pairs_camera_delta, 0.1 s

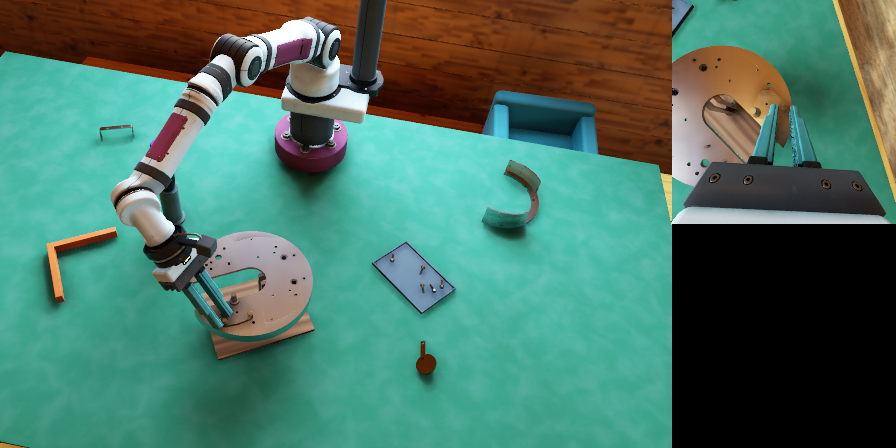R -192 152 1040, 41 76 51, -47 66 -59, 16. Camera 1042, 7 -63 -77

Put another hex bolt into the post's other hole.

position x=-1 y=-3 z=-2 grip=+7
